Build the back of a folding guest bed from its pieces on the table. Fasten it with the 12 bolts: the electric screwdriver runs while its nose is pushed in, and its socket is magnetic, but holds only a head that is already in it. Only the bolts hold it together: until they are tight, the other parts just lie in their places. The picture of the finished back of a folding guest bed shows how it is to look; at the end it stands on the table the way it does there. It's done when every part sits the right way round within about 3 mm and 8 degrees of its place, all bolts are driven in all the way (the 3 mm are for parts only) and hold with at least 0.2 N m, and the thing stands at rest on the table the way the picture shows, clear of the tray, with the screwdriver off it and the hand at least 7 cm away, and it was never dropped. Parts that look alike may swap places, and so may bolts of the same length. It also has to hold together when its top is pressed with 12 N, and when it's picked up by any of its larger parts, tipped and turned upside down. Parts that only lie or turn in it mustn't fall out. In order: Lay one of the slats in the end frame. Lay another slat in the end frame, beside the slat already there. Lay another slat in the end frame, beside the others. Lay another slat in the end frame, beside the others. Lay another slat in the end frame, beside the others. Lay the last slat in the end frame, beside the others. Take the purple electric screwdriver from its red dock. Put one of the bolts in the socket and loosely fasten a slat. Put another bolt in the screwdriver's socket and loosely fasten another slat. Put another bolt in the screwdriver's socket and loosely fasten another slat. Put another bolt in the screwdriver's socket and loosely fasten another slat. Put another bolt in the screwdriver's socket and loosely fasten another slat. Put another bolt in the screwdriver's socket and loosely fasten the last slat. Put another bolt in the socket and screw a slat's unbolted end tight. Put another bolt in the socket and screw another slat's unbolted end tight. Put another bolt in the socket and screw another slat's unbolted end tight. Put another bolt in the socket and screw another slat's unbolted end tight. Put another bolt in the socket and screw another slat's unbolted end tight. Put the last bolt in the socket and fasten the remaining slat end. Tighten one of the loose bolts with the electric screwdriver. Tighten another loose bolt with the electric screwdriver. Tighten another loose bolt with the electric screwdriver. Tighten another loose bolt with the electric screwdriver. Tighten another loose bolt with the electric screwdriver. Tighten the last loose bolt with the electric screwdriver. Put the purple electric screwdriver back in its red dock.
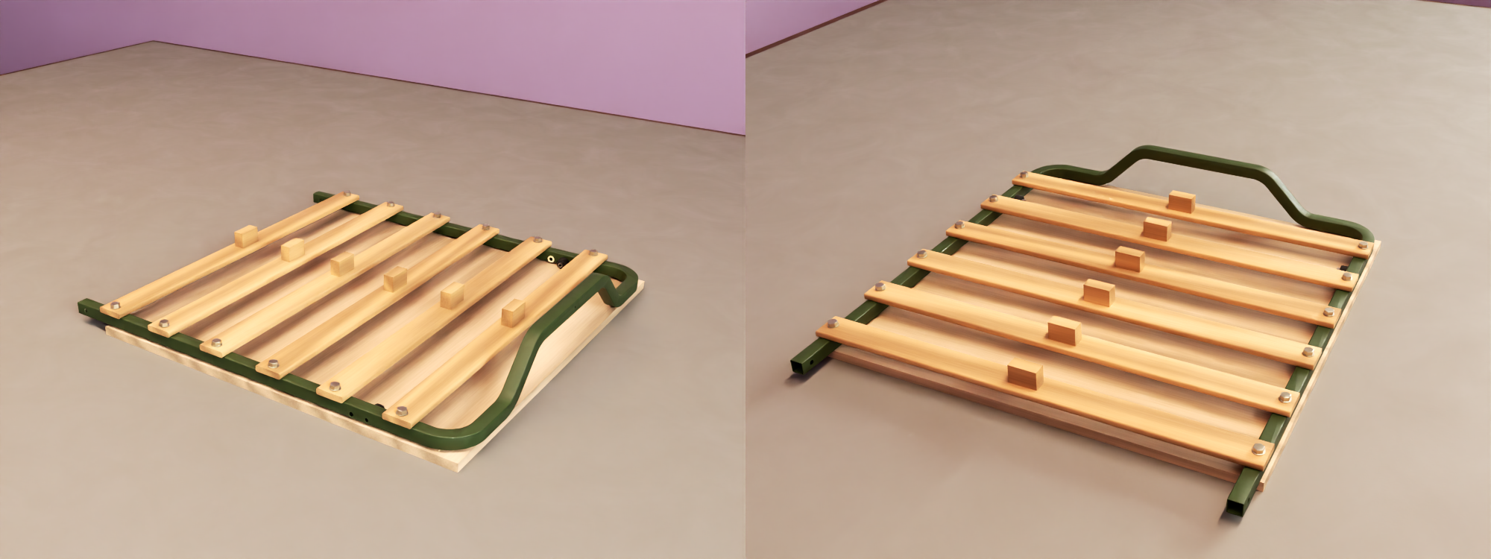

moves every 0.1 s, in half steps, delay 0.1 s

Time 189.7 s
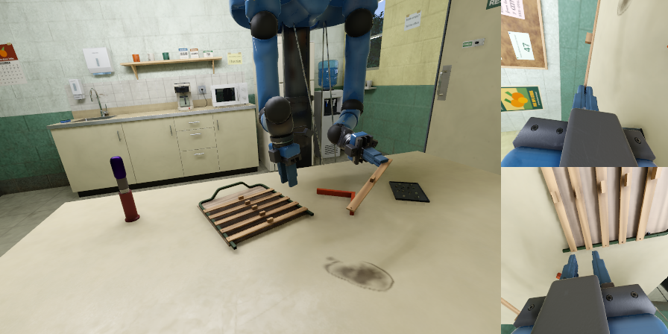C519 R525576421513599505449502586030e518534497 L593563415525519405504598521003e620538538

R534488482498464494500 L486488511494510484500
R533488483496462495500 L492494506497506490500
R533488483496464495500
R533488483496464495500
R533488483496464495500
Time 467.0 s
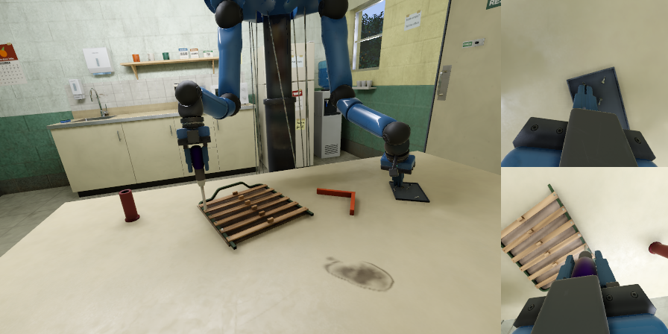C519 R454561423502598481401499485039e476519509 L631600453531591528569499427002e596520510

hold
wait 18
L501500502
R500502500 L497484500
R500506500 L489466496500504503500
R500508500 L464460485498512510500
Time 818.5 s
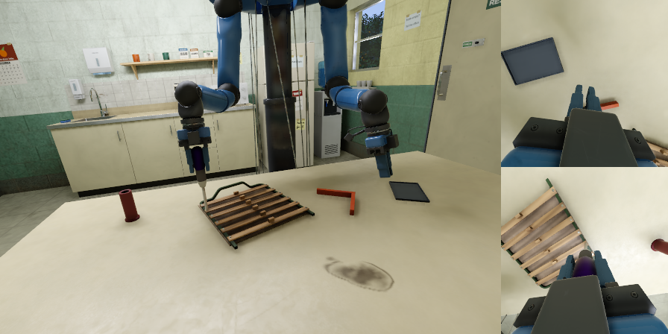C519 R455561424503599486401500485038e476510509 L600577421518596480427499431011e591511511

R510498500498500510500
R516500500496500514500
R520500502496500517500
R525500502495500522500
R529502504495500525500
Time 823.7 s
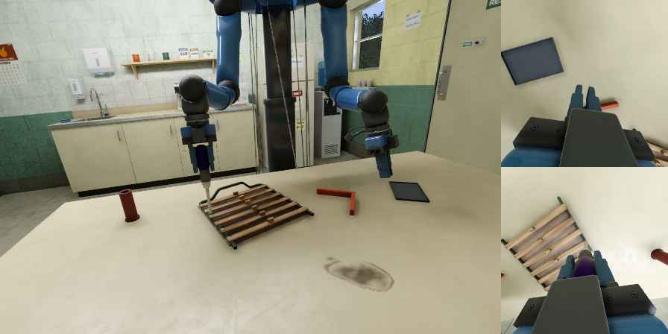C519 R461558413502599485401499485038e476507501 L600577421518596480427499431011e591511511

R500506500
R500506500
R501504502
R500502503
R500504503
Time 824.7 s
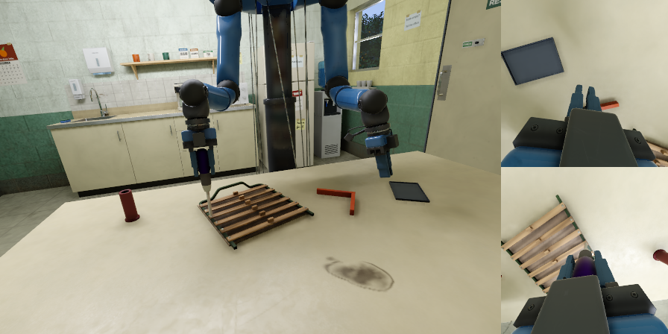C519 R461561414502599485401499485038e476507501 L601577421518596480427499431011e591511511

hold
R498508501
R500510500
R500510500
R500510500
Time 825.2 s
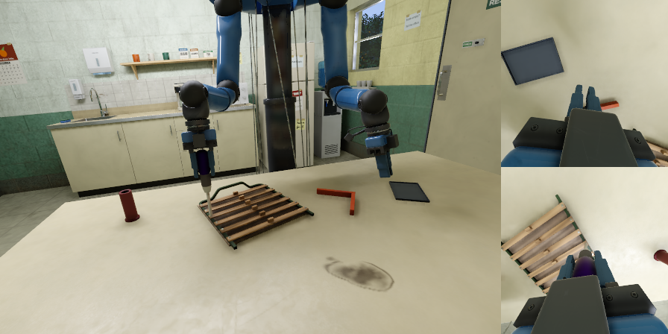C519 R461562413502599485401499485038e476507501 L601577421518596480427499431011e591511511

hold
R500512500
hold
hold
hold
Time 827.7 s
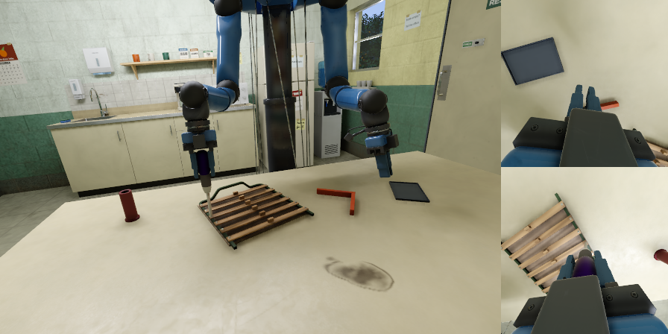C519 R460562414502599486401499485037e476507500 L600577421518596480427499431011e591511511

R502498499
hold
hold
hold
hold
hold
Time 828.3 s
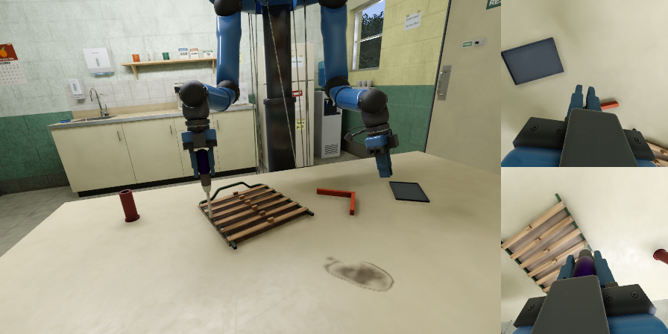C519 R461561414501599486401499484037e476507501 L600577421518596480427499431011e591511511

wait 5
R504500499497500503500
R510500500498500507500
R518500500497500513500
R524502501496500517500
R528502503495500519500
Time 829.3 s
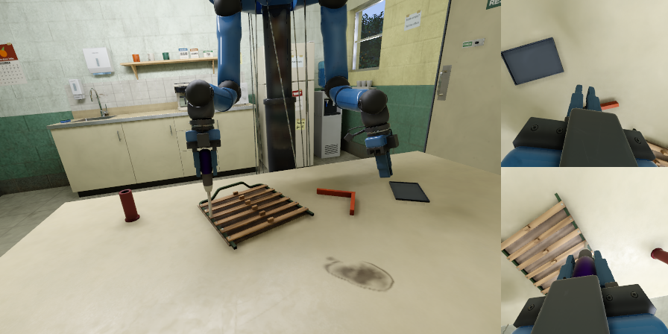C519 R463561414495599485401493484037e478507502 L600577421518596480427499431011e591511511

R531504503495500522500
R533506502495500525500
R534508500496498527500
R533510502498498525500
R530510501495500522500
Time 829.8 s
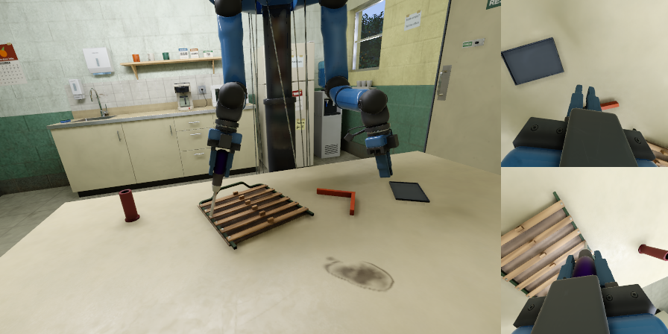C519 R471563415471594482406469485037e485509506 L601577421518596480427499431011e591511511

R520506499496500514500
R509500498498498504500
R502494499
R500492500
R503490500
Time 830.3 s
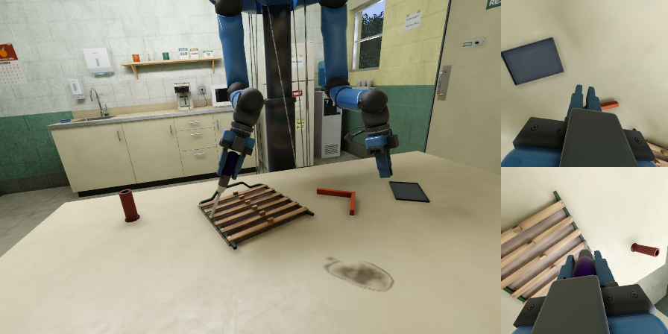C519 R476564415461590480411458485037e487509507 L600577421518596480427499431011e591511511

R507486499
R497482490
R481482480502500496500
R469480469503502485500
R464478462502500475500
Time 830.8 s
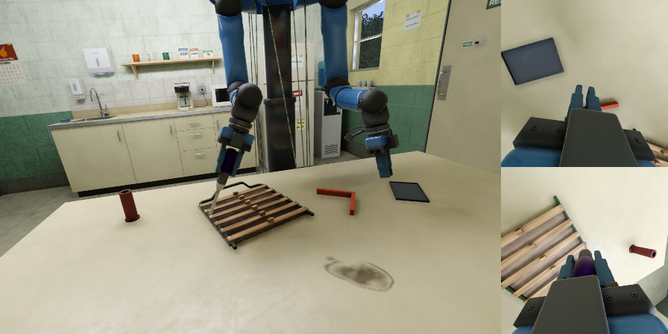C519 R474561413462590480410459485037e487508504 L601577421518596480427499431011e591511511

R468480464503500469500
R477484472503500466500
R483484480503500469500
R487486485503500472500
R491490486502500477500
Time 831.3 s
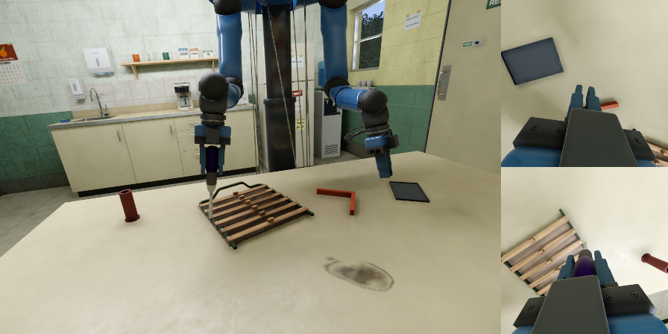C519 R467557404489598484402487484037e480504494 L600577421518596480427500431011e591511511

R495494491503500485500
R497496497501500492500
hold
hold
hold
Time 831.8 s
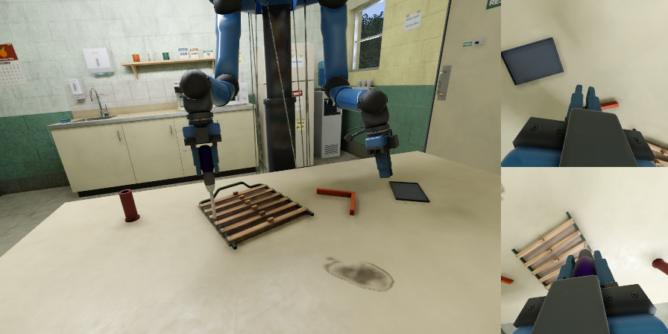C519 R466556402502599486401500484037e476501490 L600577421518596480427500431011e591511511

hold
hold
hold
hold
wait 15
R502502509
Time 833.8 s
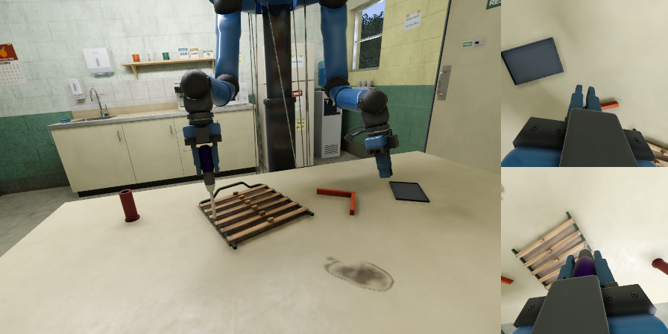C519 R466556402502599486401500484037e476501490 L600577421518596480427499431011e591511511

R501508514
R502512512
R499510506
R500508503
R500506500
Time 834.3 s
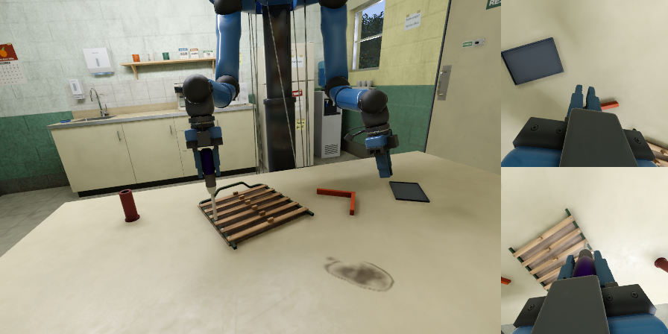C519 R466559404502599486401500484037e477502492 L600577421518596480427499431011e591511511

R500506500
R501504502
R501502502
R501504502
R500506503
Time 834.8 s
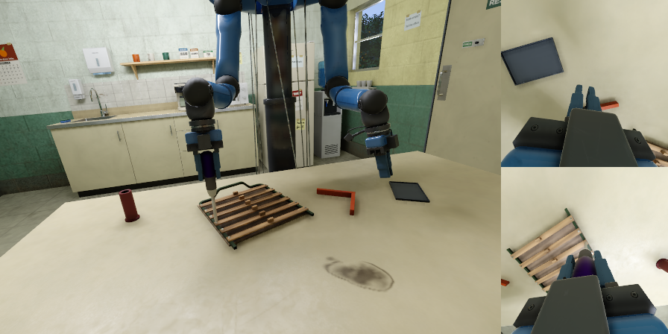C519 R466560404502599485401500484037e477503492 L600577421518596480427499431011e591511511

hold
R500506500
R500508500
hold
hold
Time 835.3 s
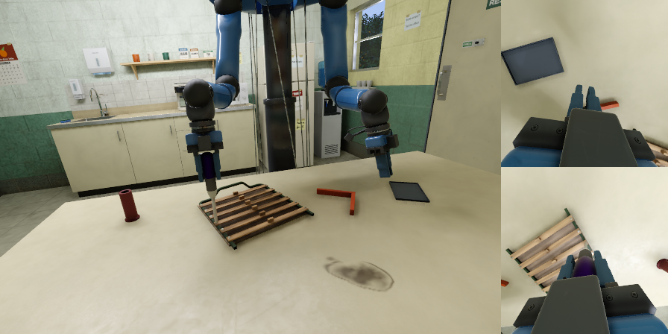C519 R466561404502599486401500484037e477502492 L600577421518596480427499431011e591511511

R500508503
R500510503
R498512501
R500512500
hold
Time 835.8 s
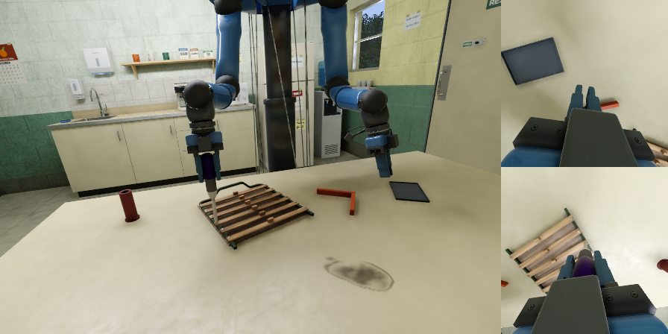C519 R466562404502599485401500484037e477502492 L601577421518596480427499431011e591511511

R501512502
hold
hold
R500512500502500499500
hold
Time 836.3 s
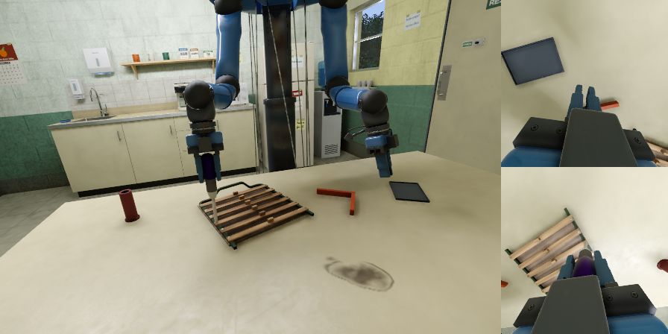C519 R466562404502599485401499484037e477502492 L601577421518596480427499431011e591511511

hold
hold
hold
hold
hold
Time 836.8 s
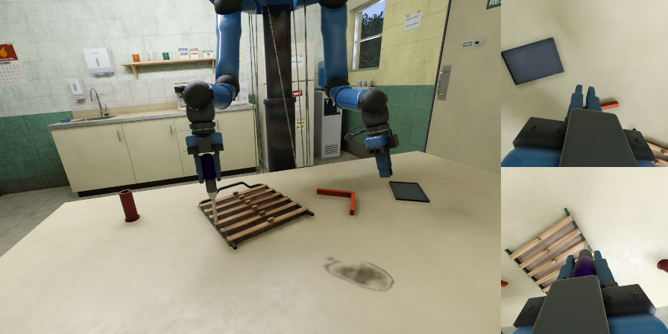C519 R466562404502599486401500484037e477502491 L601577421518596480427499431011e591511511

hold
hold
hold
R501508502
hold
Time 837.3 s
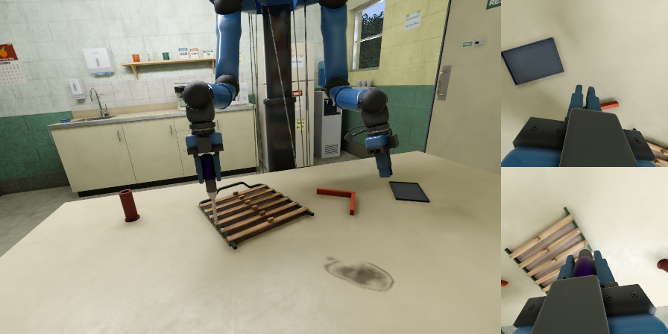C519 R466562404502599487401500484038e477502491 L600577421518596480427499431011e591511511

hold
hold
hold
hold
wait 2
R500502497
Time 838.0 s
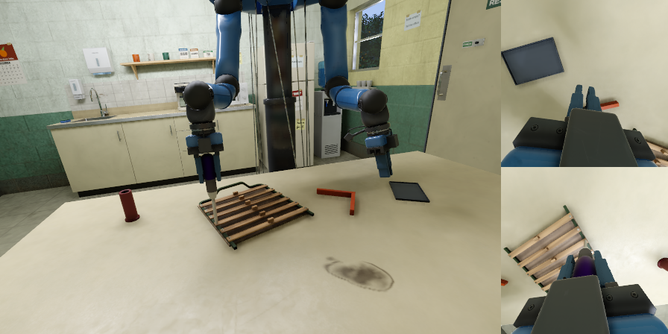C519 R466563404502599488401500484037e477502491 L601577421518596480427499431011e591511511

R500498497
R500498497
R500496497
hold
hold
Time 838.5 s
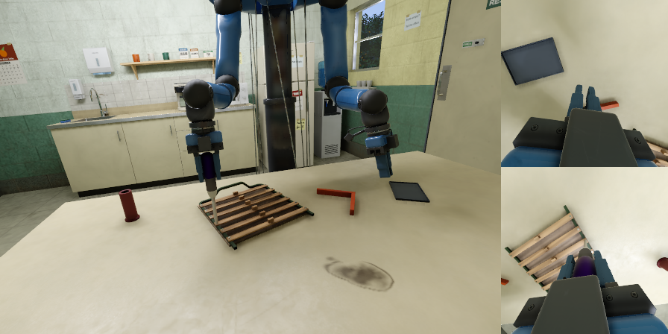C519 R466562404502599488401500484037e477502491 L600577421518596480427499431011e591511511

hold
hold
hold
hold
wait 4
R506498498495500504500
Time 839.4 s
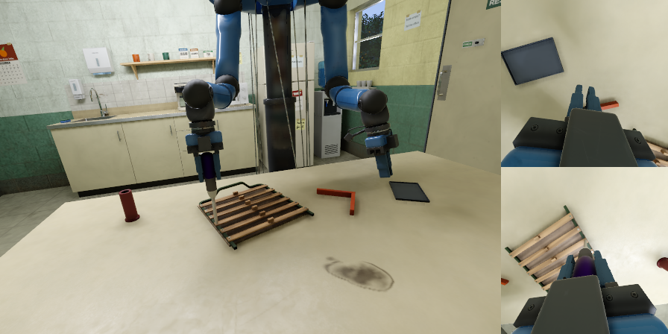C519 R466562404502599488401500484037e477502491 L600577421518596480427499431011e591511511

R512498498495500509500
R517498499496500514500
R522498498494502518500
R527500498494500521500
R530502499493500524500
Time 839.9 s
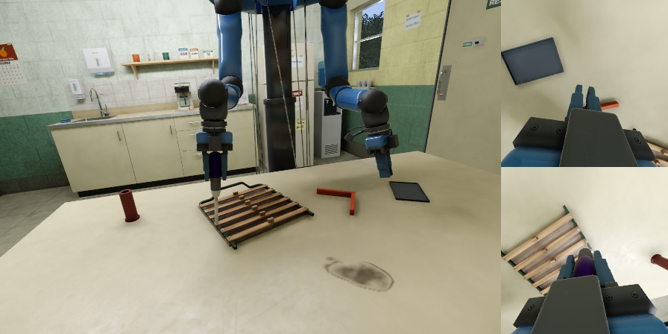C519 R470562405489598486402487485037e480503493 L601577421518596480427499431011e591511511

R533504499493500526500
R533506499493498529500
R531506500493498526500
R530506501493498524500
R521504501496500517500
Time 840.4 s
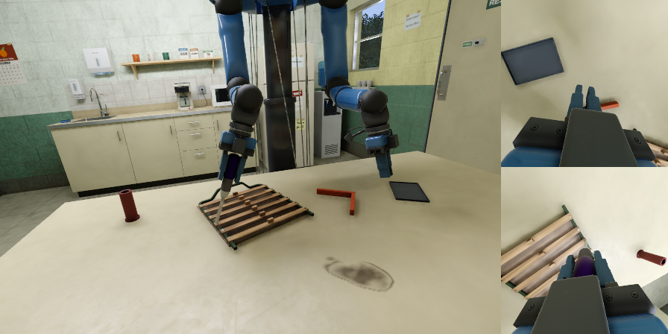C519 R479564406465592482408463485037e488505495 L601577421518596480427499431011e591511511

R508498501
R502494499
R500492500
R504488502
R506484501
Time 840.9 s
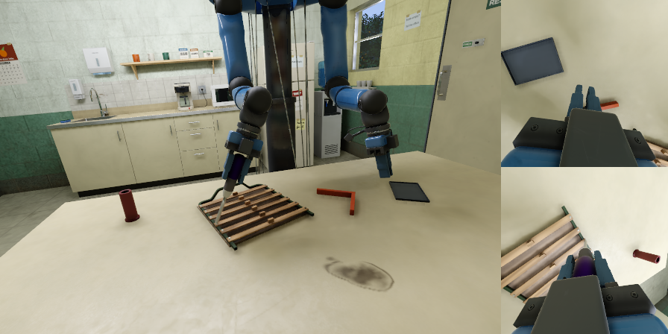C519 R481563406461590481410458486037e490505496 L600577421518596480427500431011e591511511

R497484490502500499500
R482482478501500494500
R470480467503500485500
R464482462502500475500
R468482464503500469500
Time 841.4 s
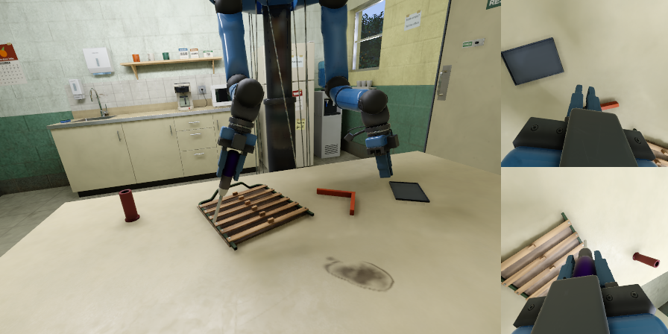C519 R477559400468593483407466485037e489502491 L601577421518596480427499431011e591511511

R476484471505500468500
R484486477505500468500
R489488483503500472500
R494490489502500477500
R496490493501500486500
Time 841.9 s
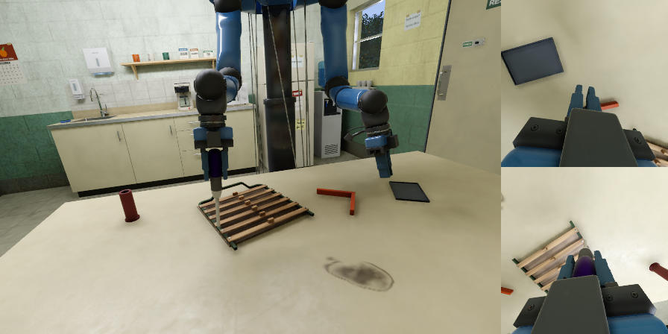C519 R472556393497599487401495484037e480496481 L600577421518596480427499431011e591511511

R497494497502500493500
R500496500500500497500
hold
hold
hold
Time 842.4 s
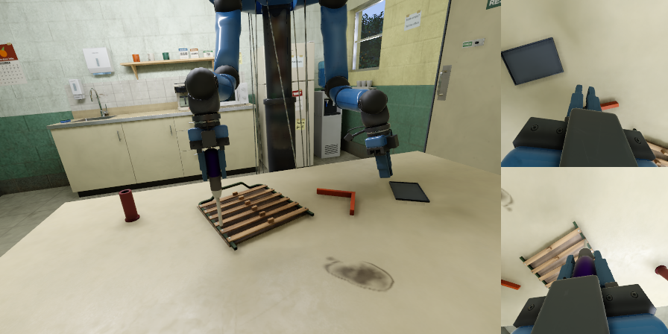C519 R472556392502599488401500484037e478494479 L600577421518596480427499431011e591511511

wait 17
R501500504
R500508510
R502512512
R502510506
R501508502
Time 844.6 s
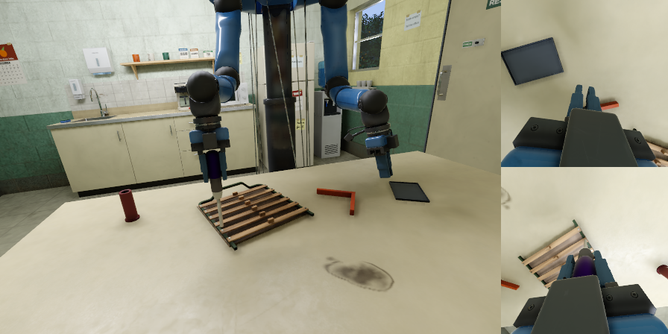C519 R472558394502599488401500484037e478496481 L600577421518596480427499431011e591511511

R501508502
R501506502
R501504502
R498504501
R498504501
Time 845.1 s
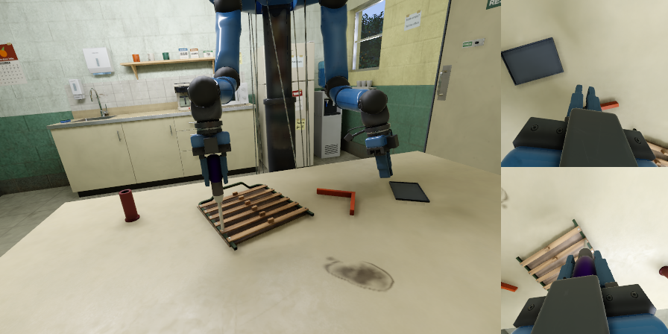C519 R472560394502599488401500484037e478496481 L600577421518596480427499431011e591511511

R498506501
R500510500
R500510500
R498510501
hold
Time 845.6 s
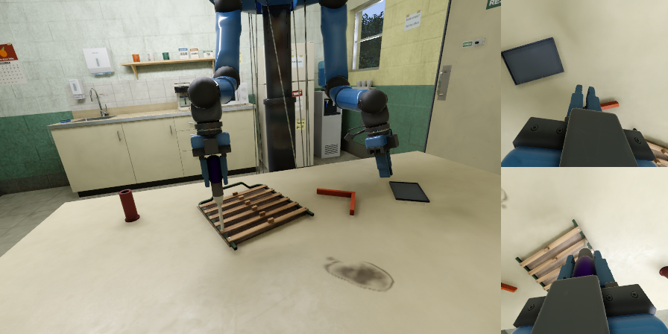C519 R472561394502599487401500484037e478495481 L600577421518596480427499431011e591511511

hold
R503510500
R500512497
R500514500
R500512500
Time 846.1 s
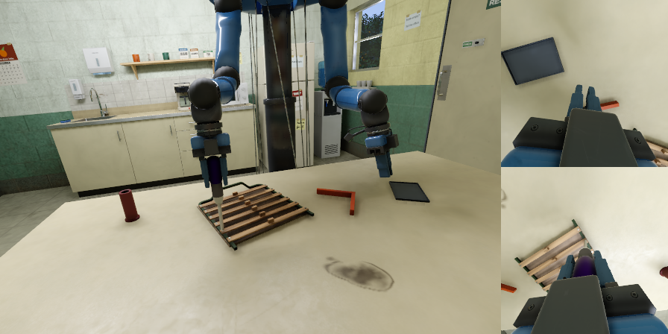C519 R472562394502599487401500484037e478495481 L601577421518596480427499431011e591511511

R501512502
R500512503
R500512503
hold
R500512500
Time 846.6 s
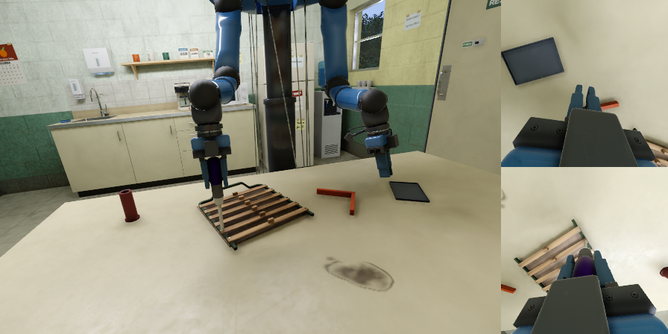C519 R472562394502599487401500484037e478495480 L601577421518596480427499431011e591511511

hold
hold
hold
hold
hold
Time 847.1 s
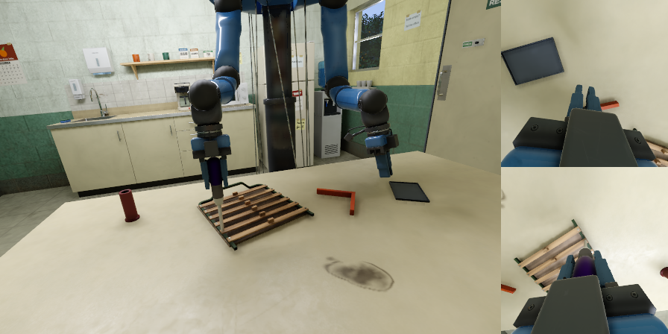C519 R472562394502599488401500484037e478495480 L601577421518596480427499431011e591511511

hold
hold
hold
hold
hold
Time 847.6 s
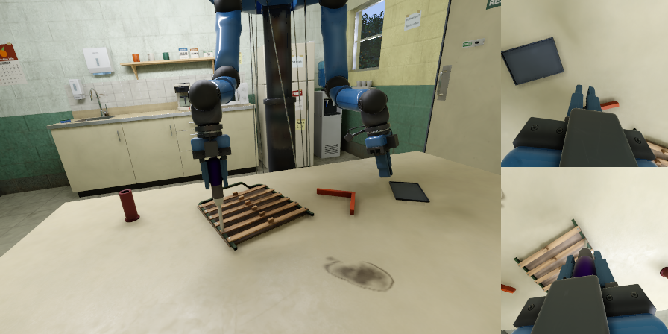C519 R472562394502599488401500484037e478495480 L601577421518596480427499431011e591511511

hold
hold
hold
hold
hold
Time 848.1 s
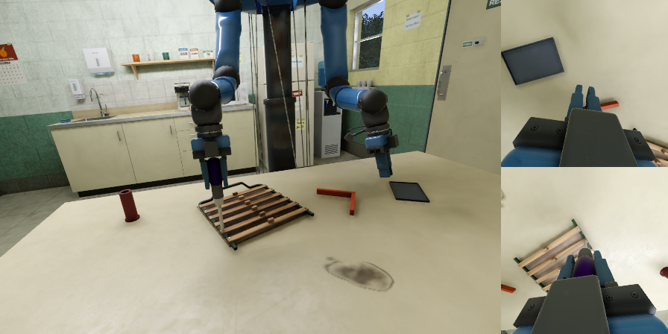C519 R472563394502599488401500484037e478495480 L601577421518596480427499431011e591511511

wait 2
R500506500
R500502500
R500500500
R500498500
R500498500
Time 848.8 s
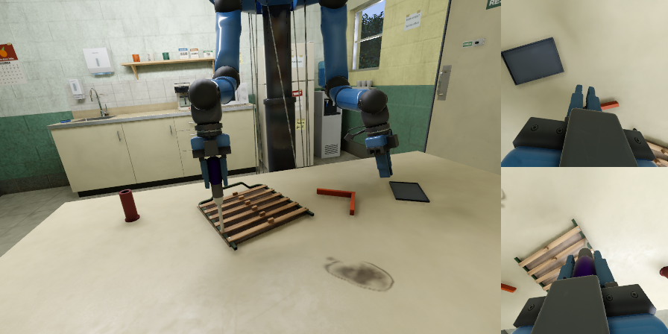C519 R472562394502599488401500484037e478495480 L600577421518596480427499431011e591511511

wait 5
R500500500
hold
hold
hold
R506500501498500504500
R513500500498500510500
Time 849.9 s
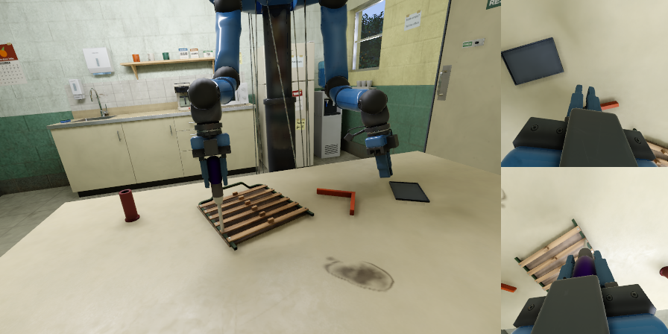C519 R472562394502599488401500484037e478495481 L600577421518596480427499431011e591511511

R518500500497500515500
R524500501497500518500
R527502501496500524500
R531504500495500525500
R533506502496500527500
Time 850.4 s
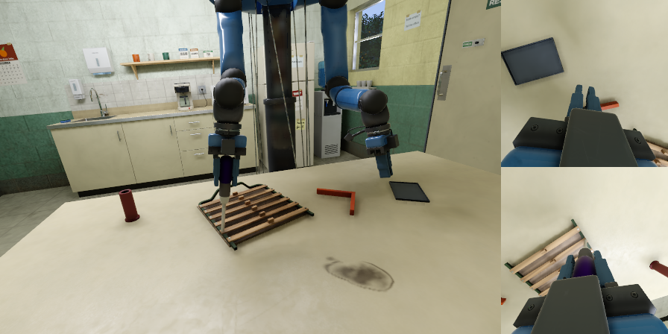C519 R478562395483598486403481485037e484497483 L601577421518596480427499431011e591511511

R534508503494500528500
R531510503496500527500
R528510503498498523500
R515504503497498513500
R504498502
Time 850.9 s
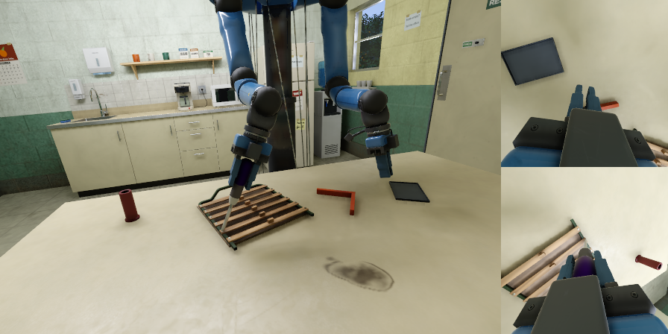C519 R486565396460590483411457485037e493497483 L601577421518596480427499431011e591511511

R503494500
R503492500
R506486501
R506482498
R493482485502500499500
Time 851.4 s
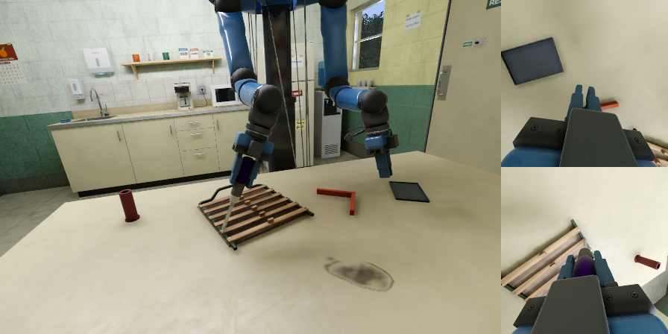C519 R487563395460590482411458485037e494497484 L600577421518596480427500431011e591511511

R477484475502500493500
R468482464503502482500
R467482460504502473500
R472480463505500468500
R480484472506500466500
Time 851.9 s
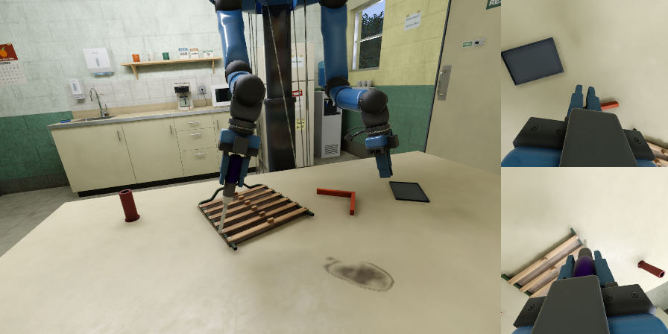C519 R481559387475596486405473485037e490492476 L600577421518596480427499431011e591511512

R485484479506500469500
R489486483504500473500
R494490489503500479500
R495492494501500486500
R497492497
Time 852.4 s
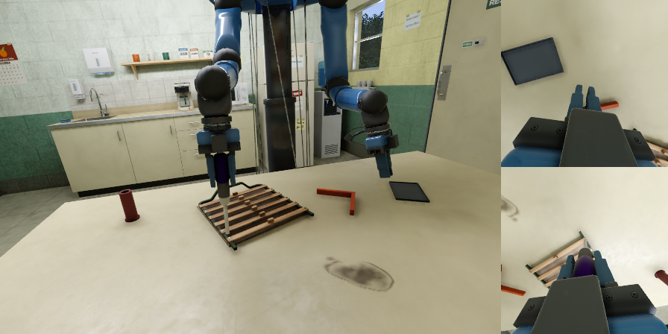C519 R478556382500600491401498484037e481483467 L600577421518596480427499431011e591511511

hold
R501496502500500500500
hold
hold
hold
hold
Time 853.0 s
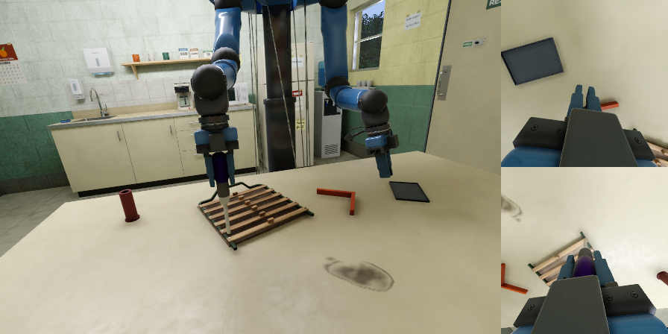C519 R478556381502600491401500484037e480482466 L600577421518596480427499431011e591511511

hold
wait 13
R499502506
R499510511
R499512511
R499510506
